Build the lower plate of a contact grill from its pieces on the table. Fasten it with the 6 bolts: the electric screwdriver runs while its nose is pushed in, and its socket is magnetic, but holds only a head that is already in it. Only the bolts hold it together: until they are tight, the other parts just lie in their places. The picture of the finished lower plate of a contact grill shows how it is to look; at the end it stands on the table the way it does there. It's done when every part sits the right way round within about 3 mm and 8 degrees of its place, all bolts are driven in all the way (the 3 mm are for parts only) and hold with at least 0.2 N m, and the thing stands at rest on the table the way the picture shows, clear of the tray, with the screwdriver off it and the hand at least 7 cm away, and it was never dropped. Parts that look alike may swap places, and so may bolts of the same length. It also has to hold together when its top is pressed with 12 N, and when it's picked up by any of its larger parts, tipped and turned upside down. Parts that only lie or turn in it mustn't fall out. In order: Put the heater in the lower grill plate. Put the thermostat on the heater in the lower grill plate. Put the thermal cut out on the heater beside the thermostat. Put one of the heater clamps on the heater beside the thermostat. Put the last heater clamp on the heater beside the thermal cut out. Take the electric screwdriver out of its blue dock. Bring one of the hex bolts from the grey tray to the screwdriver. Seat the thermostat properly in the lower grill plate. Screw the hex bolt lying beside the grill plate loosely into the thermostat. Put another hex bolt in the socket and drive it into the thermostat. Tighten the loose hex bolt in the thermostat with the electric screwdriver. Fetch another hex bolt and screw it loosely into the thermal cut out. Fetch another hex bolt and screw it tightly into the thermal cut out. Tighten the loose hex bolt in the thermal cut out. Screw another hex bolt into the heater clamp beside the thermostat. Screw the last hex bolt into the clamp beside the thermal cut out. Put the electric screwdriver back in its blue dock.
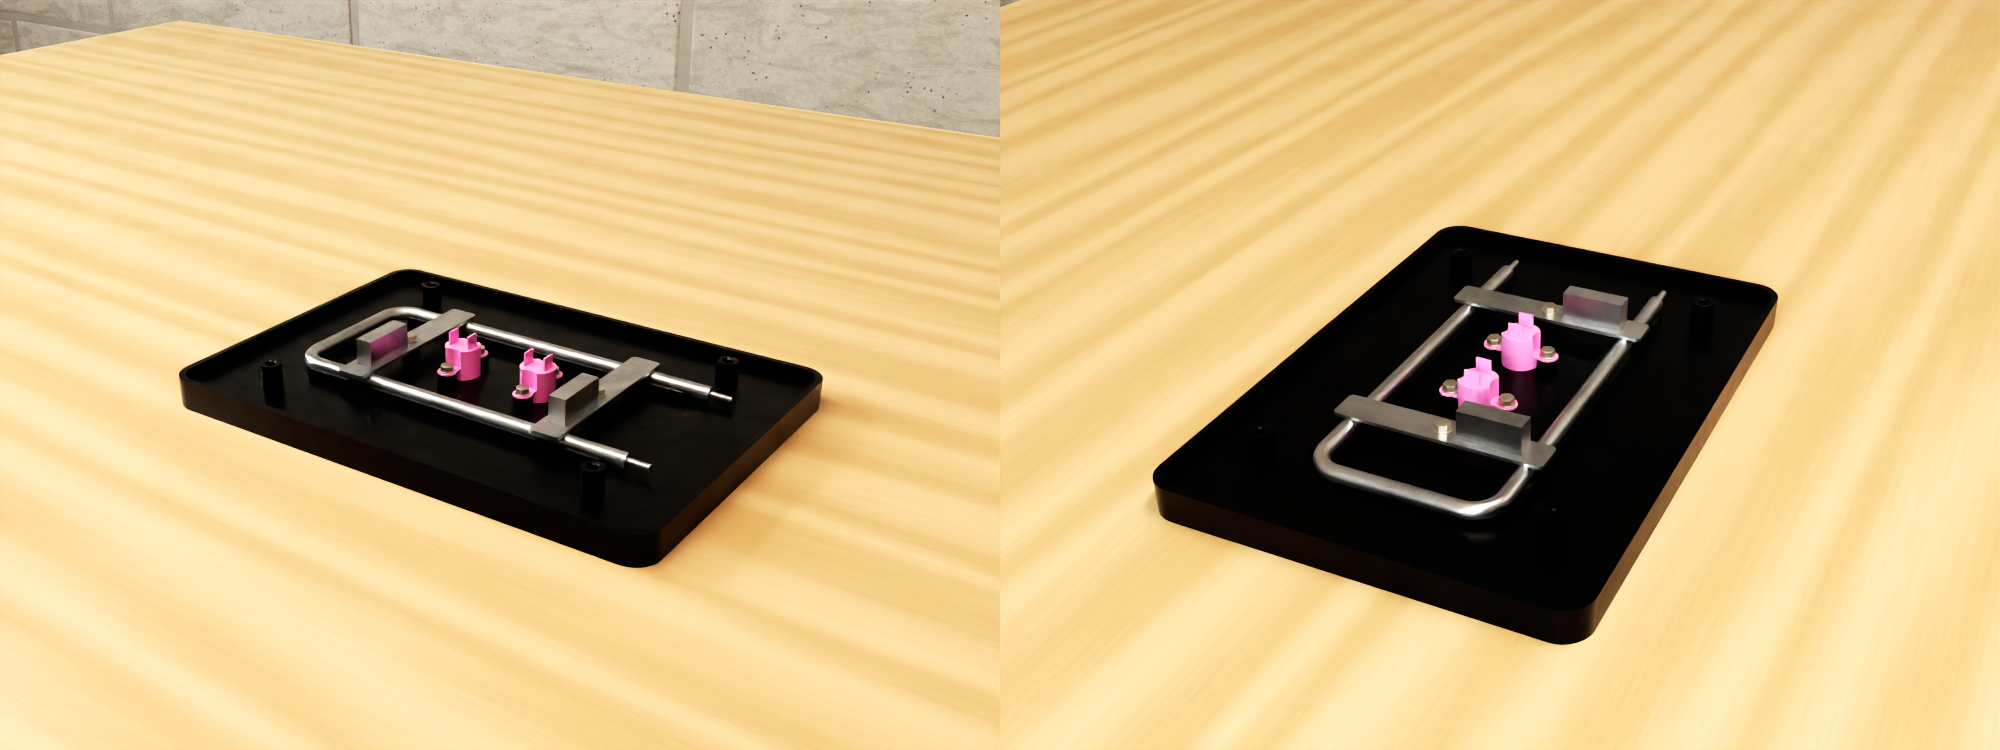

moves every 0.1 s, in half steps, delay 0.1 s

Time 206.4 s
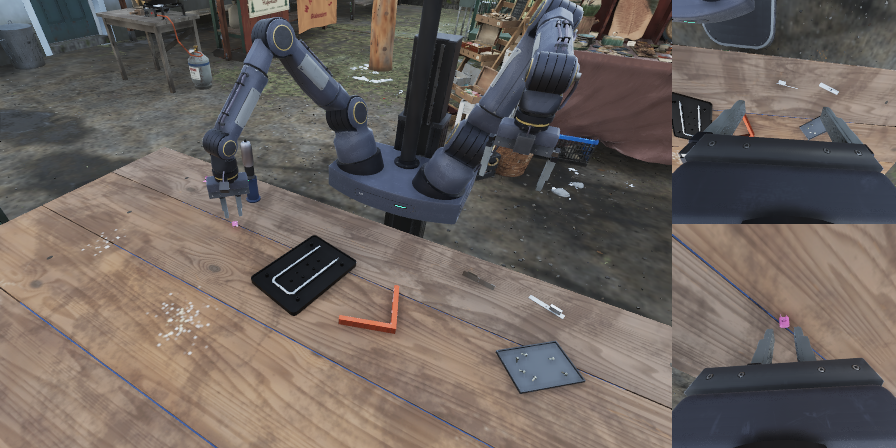C539 R427670468500600500404500471028e461556513 L600608425500600500588500452110e632539496

R501502502
hold
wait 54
R500500500
R500506500
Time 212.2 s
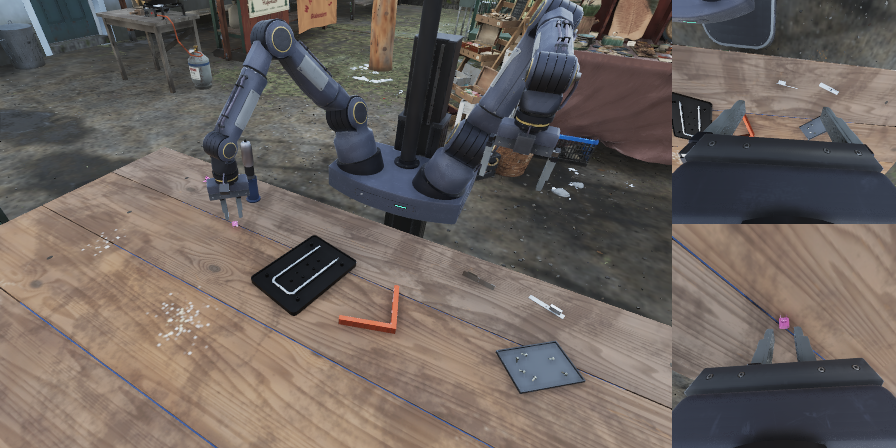C539 R427671468500600500404500471028e460557513 L600608425500600500588500452110e632539496

R499514498
R497520500
R498520501
R501518502
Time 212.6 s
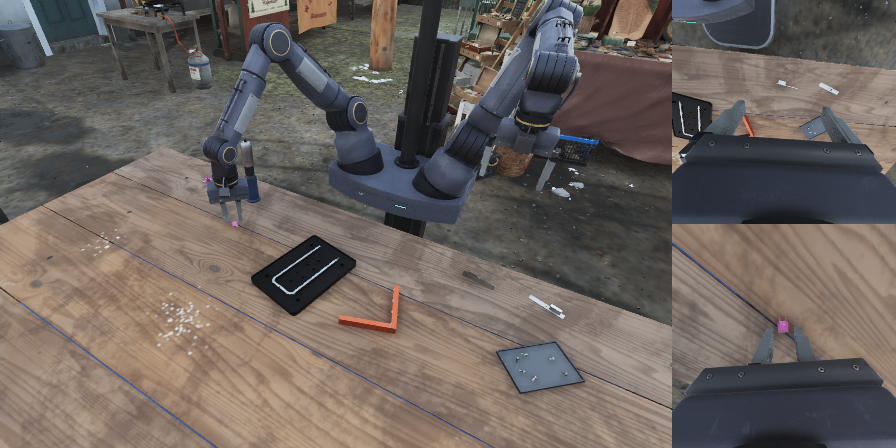C539 R426675468500600500404500471028e459559512 L600608425500600500588500452110e632539496

R501514502
hold
hold
R501498502500500500472
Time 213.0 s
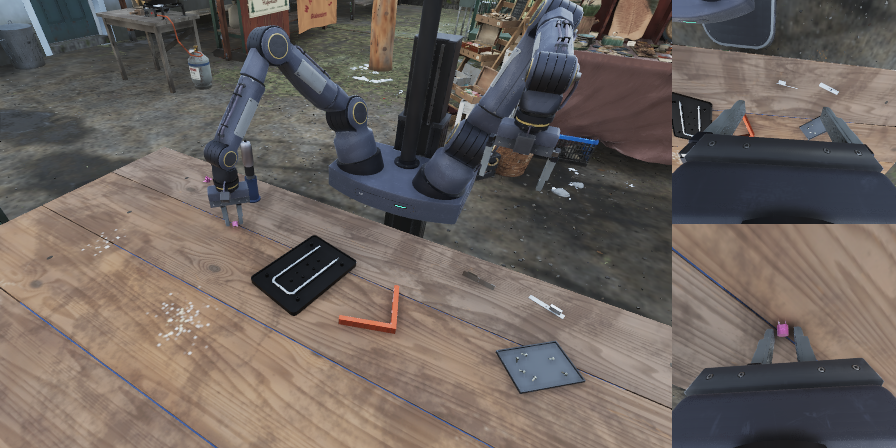C539 R426677468500600500404500471028e458560510 L600608425500600500588500452110e632539496

hold
hold
R500498500
R500498500
hold
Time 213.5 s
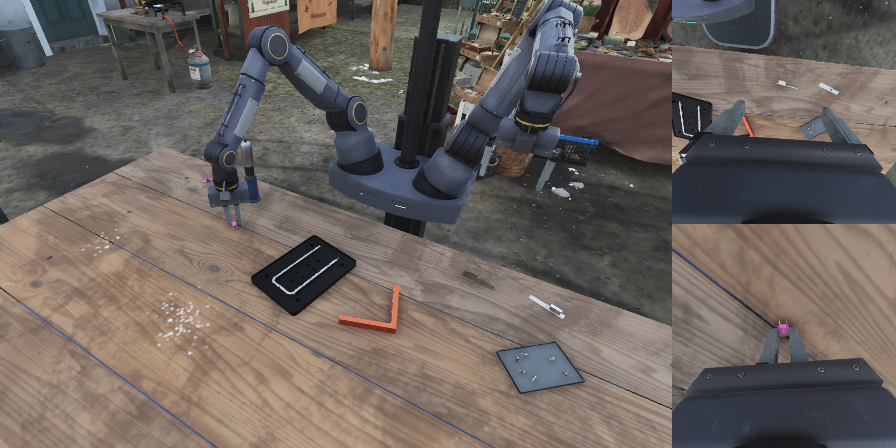C539 R426677468500600500404500471015e458560510 L600608425500600500588500452110e632539496

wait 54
R501494502 L497500503501500502460
R501484502 L487504503504500505460
R503468500 L470512504509498508460
R510448499497500497500 L449520504515498511460
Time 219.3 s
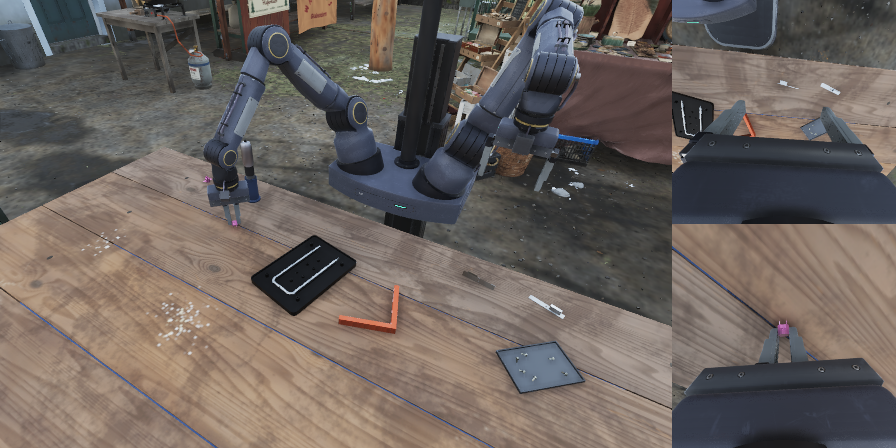C539 R426676468500600500404500471015e458560511 L599608425499600501588502452103e632539495

R526440494494498490500 L427526506523498518460
R549448487489494481500 L408532512529498522460
R574462477484492472500 L400534511532496523460
R595466470479492463500 L396530509533496524469
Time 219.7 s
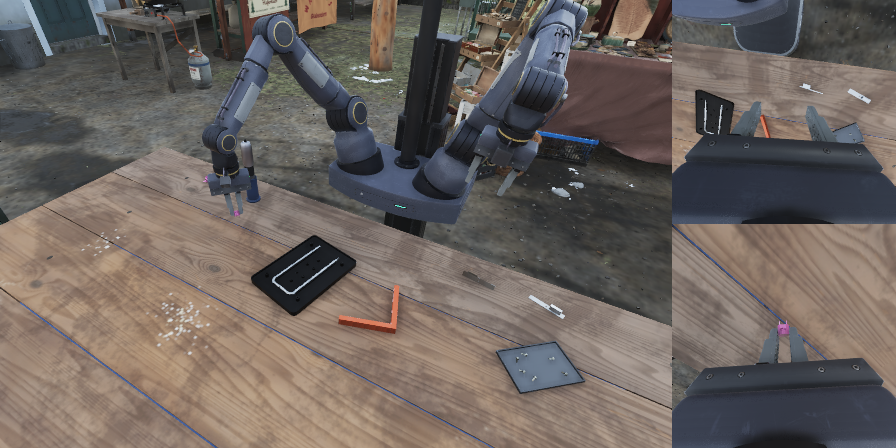C539 R431665466507600496405505469015e461555517 L585614426487598517587519455057e628538484

R606466468475492458500 L393528506533496527500
R611464467472490458500 L391528508533496527500
R611464467472490458500 L390526509533496527500
R611462467472492458500 L391526510535496526500
